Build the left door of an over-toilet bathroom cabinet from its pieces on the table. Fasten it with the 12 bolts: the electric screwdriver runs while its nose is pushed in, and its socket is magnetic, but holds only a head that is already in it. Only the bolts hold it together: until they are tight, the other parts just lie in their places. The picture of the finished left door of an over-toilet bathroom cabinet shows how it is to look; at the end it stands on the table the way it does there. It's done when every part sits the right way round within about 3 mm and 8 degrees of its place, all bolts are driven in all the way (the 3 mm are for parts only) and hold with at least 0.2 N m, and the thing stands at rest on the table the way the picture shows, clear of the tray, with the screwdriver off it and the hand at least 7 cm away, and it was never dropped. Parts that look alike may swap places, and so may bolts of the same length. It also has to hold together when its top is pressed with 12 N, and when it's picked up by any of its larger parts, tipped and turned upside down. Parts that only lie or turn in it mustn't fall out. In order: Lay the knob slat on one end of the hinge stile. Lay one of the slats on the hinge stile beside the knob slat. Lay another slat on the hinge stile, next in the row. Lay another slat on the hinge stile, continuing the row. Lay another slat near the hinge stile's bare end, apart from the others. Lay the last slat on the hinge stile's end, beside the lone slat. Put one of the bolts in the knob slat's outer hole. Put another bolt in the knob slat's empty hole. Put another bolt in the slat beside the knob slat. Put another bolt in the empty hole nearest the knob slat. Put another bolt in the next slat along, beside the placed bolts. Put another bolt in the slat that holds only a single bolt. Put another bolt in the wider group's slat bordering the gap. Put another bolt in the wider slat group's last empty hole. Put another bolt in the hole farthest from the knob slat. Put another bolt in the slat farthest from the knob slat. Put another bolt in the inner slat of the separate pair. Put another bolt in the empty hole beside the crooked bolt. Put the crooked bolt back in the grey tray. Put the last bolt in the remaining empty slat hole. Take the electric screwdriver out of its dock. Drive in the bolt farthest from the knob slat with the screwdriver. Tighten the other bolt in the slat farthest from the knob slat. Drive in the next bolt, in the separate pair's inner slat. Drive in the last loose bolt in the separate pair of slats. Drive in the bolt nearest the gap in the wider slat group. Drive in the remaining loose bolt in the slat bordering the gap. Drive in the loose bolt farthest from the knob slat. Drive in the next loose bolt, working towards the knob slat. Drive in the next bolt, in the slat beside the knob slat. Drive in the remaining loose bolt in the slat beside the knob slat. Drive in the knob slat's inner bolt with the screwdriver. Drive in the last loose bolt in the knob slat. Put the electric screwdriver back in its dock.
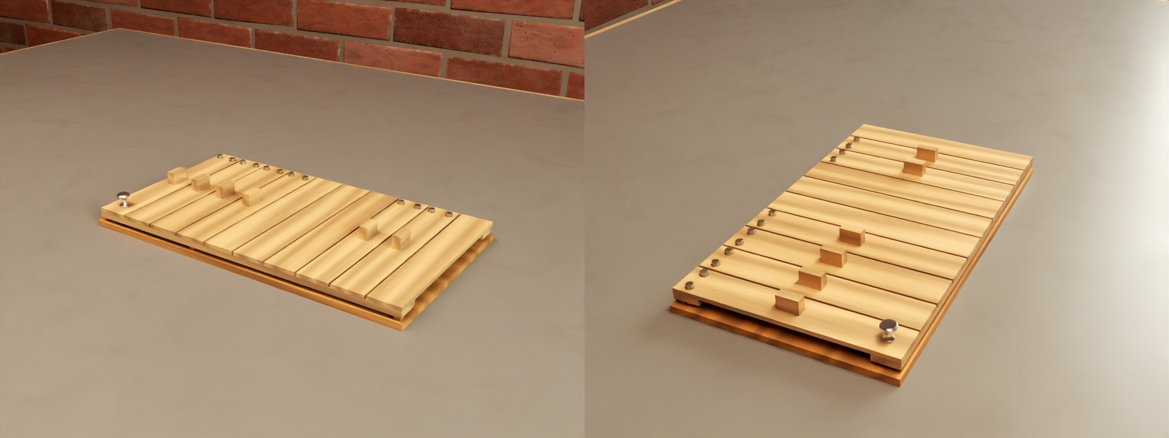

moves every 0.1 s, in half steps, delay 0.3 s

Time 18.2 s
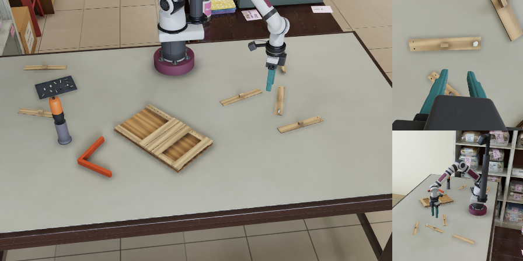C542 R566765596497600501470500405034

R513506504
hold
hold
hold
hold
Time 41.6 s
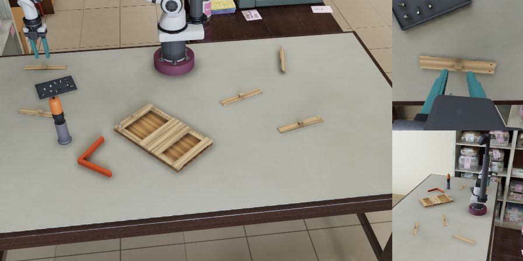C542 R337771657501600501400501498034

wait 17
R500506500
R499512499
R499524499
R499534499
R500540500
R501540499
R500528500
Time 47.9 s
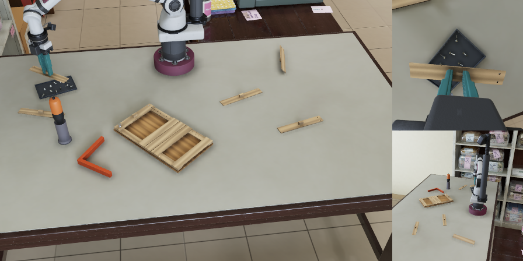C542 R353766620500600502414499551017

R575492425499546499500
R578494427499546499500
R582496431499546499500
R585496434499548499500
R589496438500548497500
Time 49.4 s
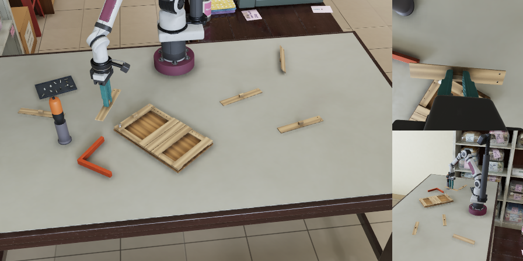C542 R421763571500600500529500596017

R558544496500528497500
R531542499498516496500
R513528501
R503514500
hold
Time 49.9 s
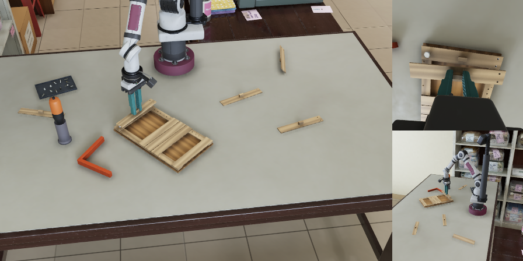C542 R445771568500600500564500577017

hold
hold
hold
hold
hold
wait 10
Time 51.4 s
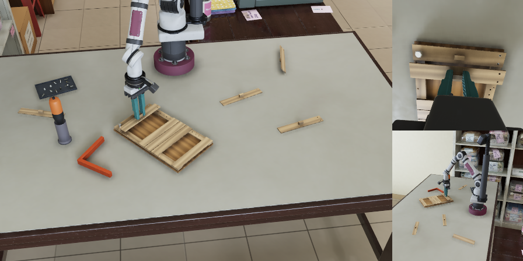C542 R446775568501600499566500575017

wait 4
R500502500
R500504500500500503500
R500508500
R501512499
R501512499
R500508500499500499500
R500506500
R500506500
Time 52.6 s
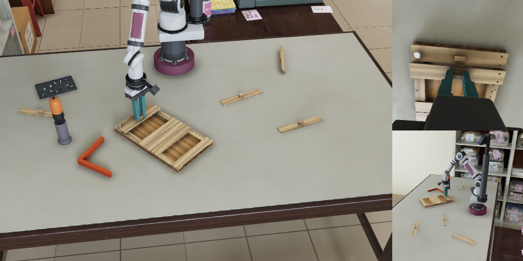C542 R447777568500600499566501575017

R500506500
hold
R501502501
R500502503
R499504501
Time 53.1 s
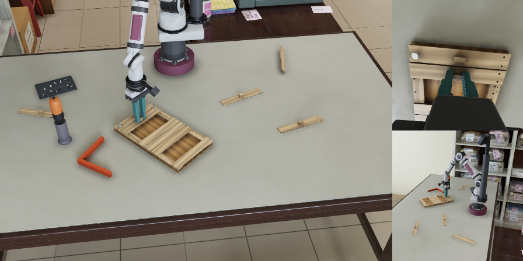C542 R447779568500600498566501575017

R500504500
hold
hold
hold
hold
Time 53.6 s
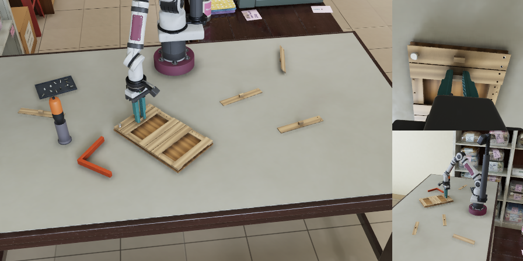C542 R447779568500600499566501575017

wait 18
R500502500
R500500500500500500515
R500500500500500500513
hold
hold
hold
hold
hold
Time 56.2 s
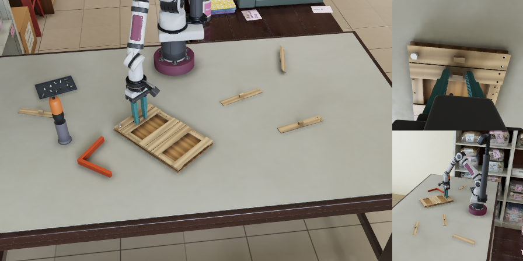C542 R447779568500600498566501575030

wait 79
R500496500
R500490500
R506476503500496500500
R513460507500490500500
R537454515500470500500
R569460528501446501504
R586472536501432501500
R592484539501426499500
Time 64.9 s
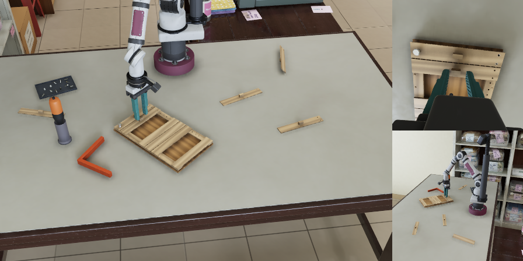C542 R448774568500600498563501577030

R591492537501424499500
R591496537501424499500
R589500536503424497500
R589502536503424497500
R586502536503426497500
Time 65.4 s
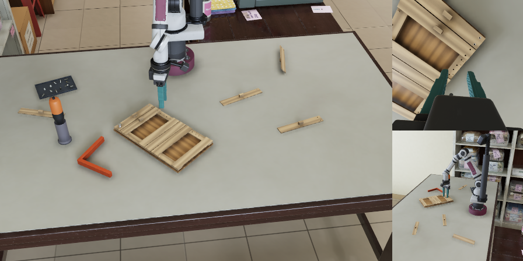C542 R469767577500600498508502600034

R585502535503426497500
R585504535501424499500
R584506536501424499500
R582506535503424497500
R585506535503424497500
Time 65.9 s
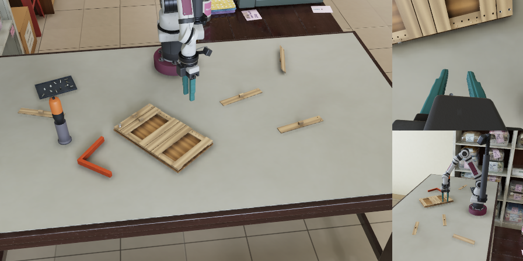C542 R492767586500600499443501582034

R585508535503424497500
R585510535501424499500
R586508536501424499500
R588508534503424497500
R582510532503432497500
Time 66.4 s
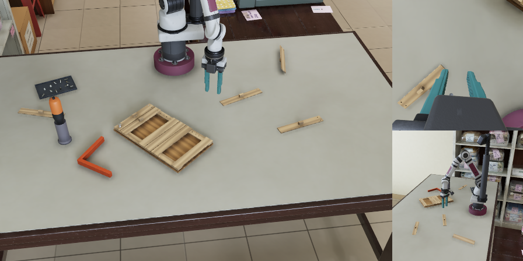C542 R514768595500600501403500526034

R571510530503442497500
R550508522503458497500
R529504513500476497500
R514502505500490497500
hold
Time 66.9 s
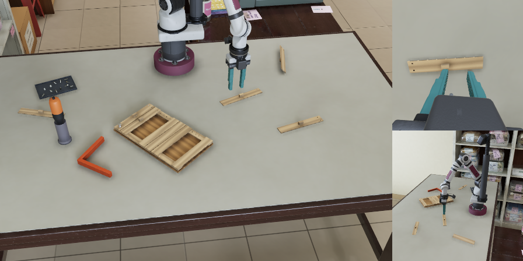C542 R535771603499600501407499463034

hold
hold
hold
hold
hold
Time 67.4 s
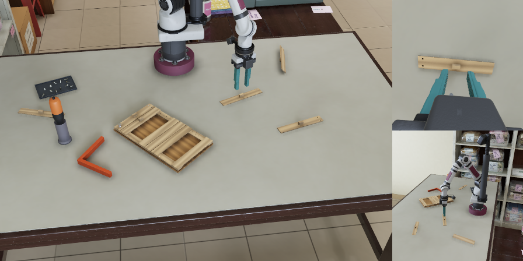C542 R539771605500600501412500453034

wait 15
R501506501
R501512501
R501524501
R503536500
R503542500
R501538501
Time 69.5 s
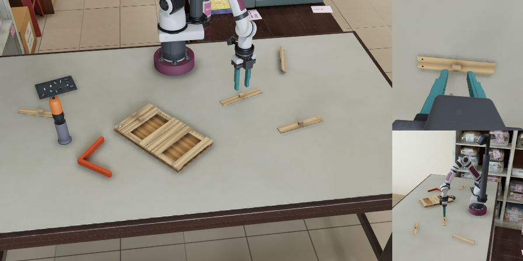C542 R539773605500600502412501453034

R501526501
R500514500
R500506500
hold
hold
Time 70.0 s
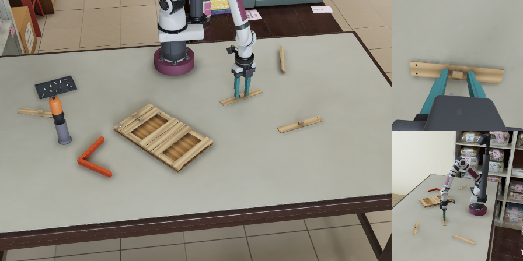C542 R539782605500600502412500453034

R500500500500502500466
hold
R500500500500500500500
hold
hold
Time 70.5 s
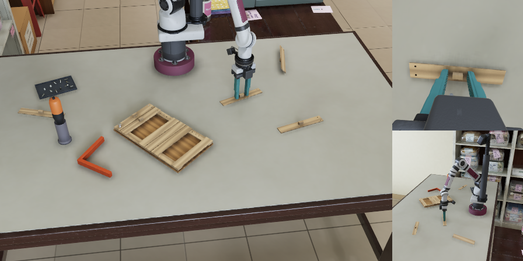C542 R539783605500600502411501454034

hold
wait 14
R500498500
R500494500
R499486499
R494470497
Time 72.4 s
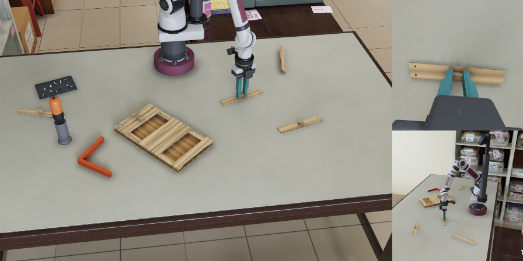C542 R540783605500600502411501454017

R484454494500498500500
R459448479500494500500
R435452467501492501500
R420460460500492503500
R413468458499492504500
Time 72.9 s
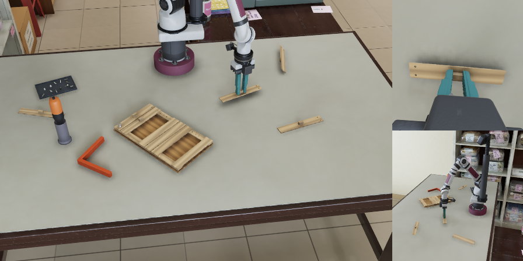C542 R538776605500600501412501453017

R410476456499494504500
R409480454500494503500
R407482453500492503500
R407486453499492504500
R406490452497494503500
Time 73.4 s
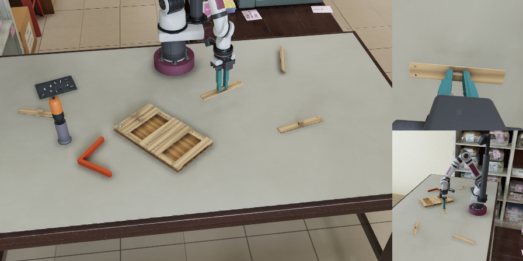C542 R518766595501600502415502447017

R406492452497492503500
R406496454499492504500
R406498454499490504500
R405502453500488503500
R406506452500488503500
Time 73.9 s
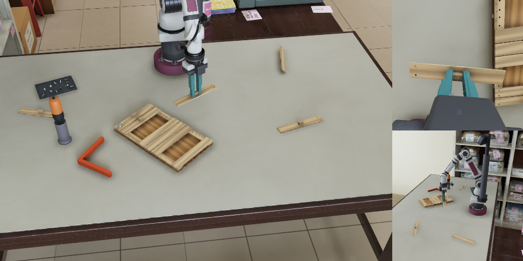C542 R493763582501600502419502441017

R407512453497486503500
R409518454497484503500
R413526456497484503500
R423536459497486503500
R448544474499490501500
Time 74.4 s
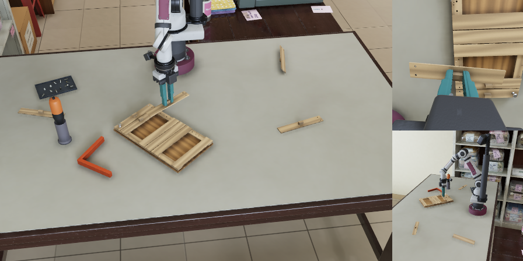C542 R469764570501600502426502433017

R472542486500494503500
R490530493
R497516497
hold
hold
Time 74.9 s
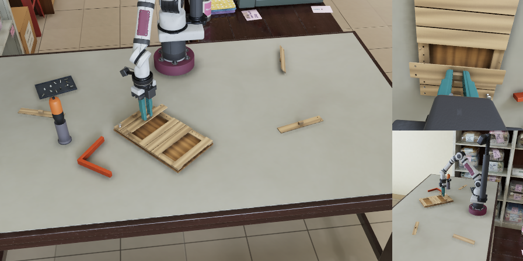C542 R452773562500600502434502425017

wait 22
R500502500
R500504500
R500508500499500499500
R500512500
R500512500
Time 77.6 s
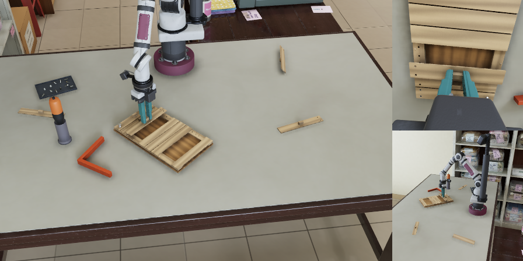C542 R452775562499600502434501425017

R500510500
R500508500
R500506500
R499504499
R500504500
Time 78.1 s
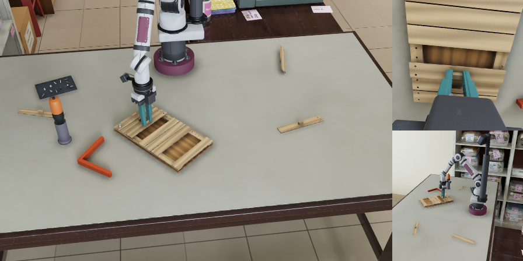C542 R452778562500600501434501425017

hold
hold
R499502501
R500504500
hold
hold
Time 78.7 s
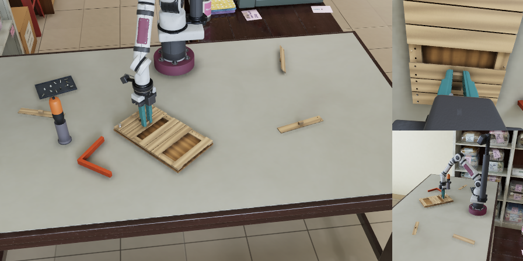C542 R452779562500600501434501425017

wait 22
R500502500
R500500500500500500514
hold
hold
hold
hold
hold
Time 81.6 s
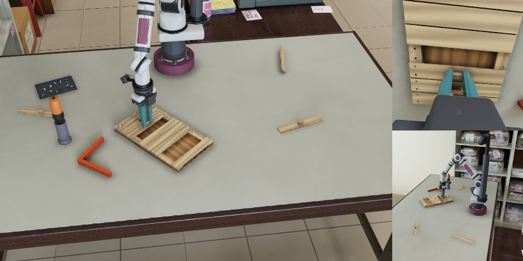C542 R452779562500600501434501425021

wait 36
R500496500
R500490500
R493474502500502500500
R483458504499506499500
R456456509499516499500
R426462516499528499503
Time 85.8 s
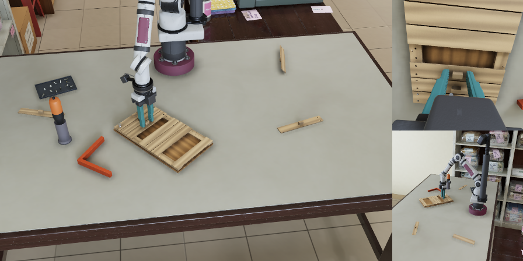C542 R452778561500600501434501425031

R403472520497534497500
R395484523496536499500
R393492524496536499500
R395496523497536500500
R393498522497536500500
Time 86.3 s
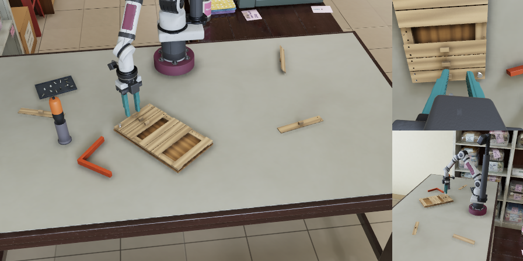C542 R437768564502600499421500438034

R392502523496536502500
R393506524496534502500
R392506523494532500500
R393506524494532500500
R393508524496530502500
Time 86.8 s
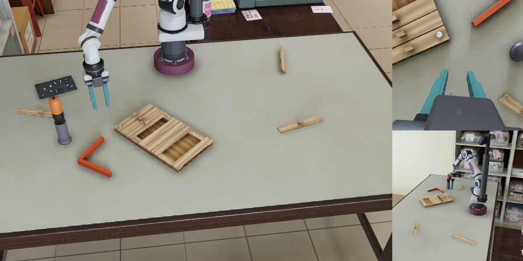C542 R409767571502600494406500467034

R393510524496530502500
R392510523496528502500
R391510522496528502500
R392512523494526503500
R405512521494522503500
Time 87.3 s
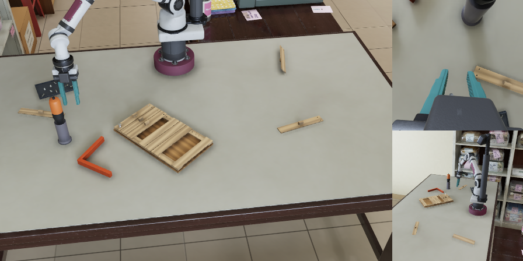C542 R381768577501599489400501495034

R421510517496518502500
R447506511497512503500
R471504506499506501500
R487504502
R494502500500502503500
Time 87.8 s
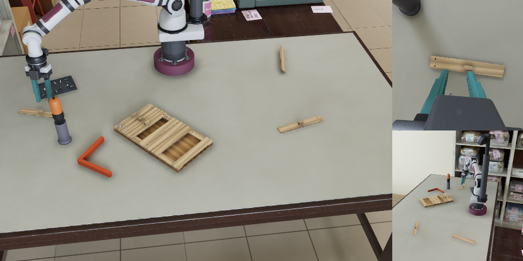C542 R355771583499599485401502516034

hold
hold
hold
hold
hold
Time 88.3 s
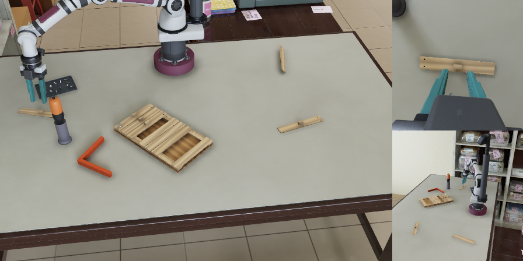C542 R351771584497599485402500520034

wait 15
R500502500
R500506500
R499514499
R498526496
R498536493
R498540493
R498536493
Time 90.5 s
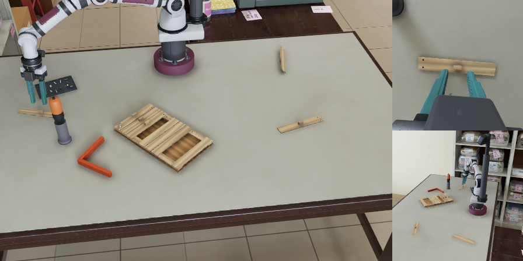C542 R351773584497599485402500520034

R498524496
R500514497
hold
hold
hold
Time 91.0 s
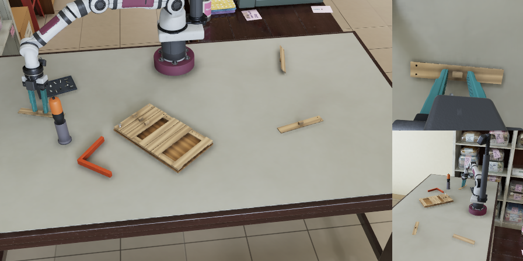C542 R351782582497599485402500520034

R500500500500500500466
hold
hold
hold
hold
hold
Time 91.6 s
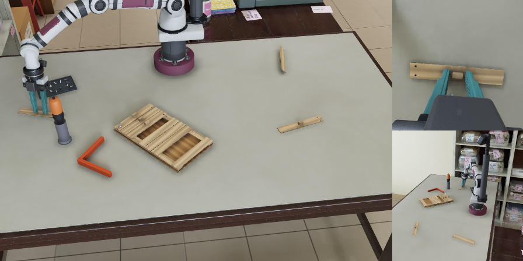C542 R351782582497599485402500520021

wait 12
R500496500
R500490500
R503476500
R508462500499498499500
R529452494499494499500
R555452488501488499500
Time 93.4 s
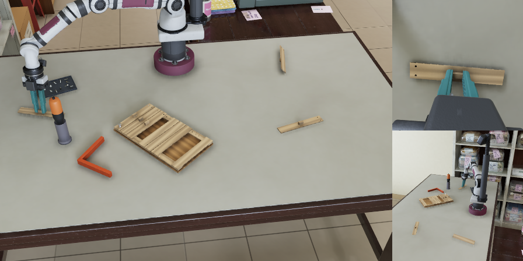C542 R351781582497599485402500520017

R579456483501482499500
R594464480501480499500
R598472479501478499500
R600478477503476497500
R601482476501474496500
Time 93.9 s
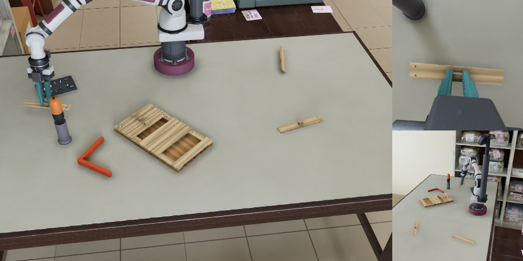C542 R362770579498599484401500512017

R602484474500474497500
R602486477500472497500
R604490479501472499500
R602494477501470499500
R601496476500470497500
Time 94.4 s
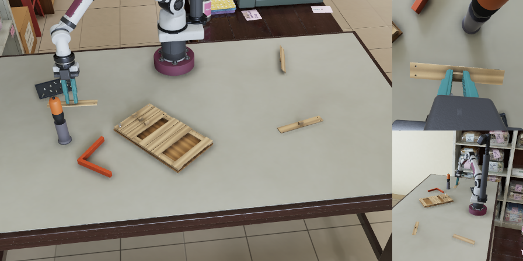C542 R388764573501599484400500490017

R602496474500470497500
R604498473500468497500
R605502474500466497500
R604506476500466497500
R602508477500466497500
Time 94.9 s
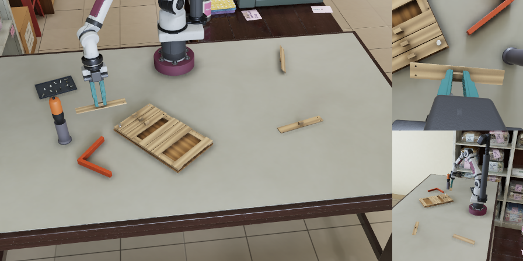C542 R415762567505599485407499464017

R601512476500468497500
R598522476500468497500
R592532476500468497500
R570540483500476497500
R542544490499486499500
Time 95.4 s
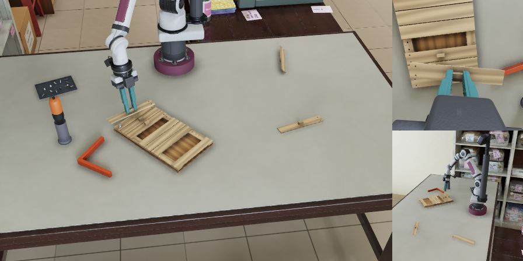C542 R442763560509599488421500438017

R518536495499494499500
R506524497
R501510499
hold
hold
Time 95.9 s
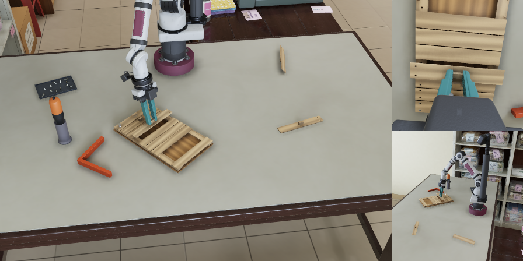C542 R458773556512599490434501425017

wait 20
R500502500
hold
R501504501
R501510501
R500514500
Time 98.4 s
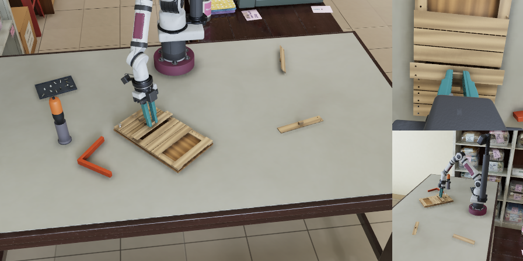C542 R458775556512599490434501425017

R501512499
R500508500
R500506500
R500506500
hold
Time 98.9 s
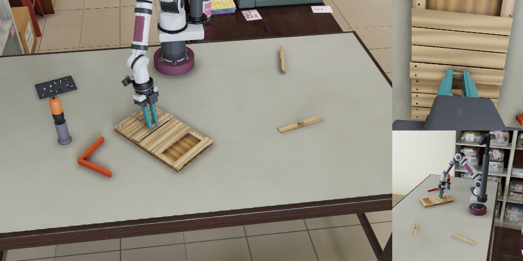C542 R458777556512599490434501425017

R500504500
hold
hold
R500502500500500500500
R500504500
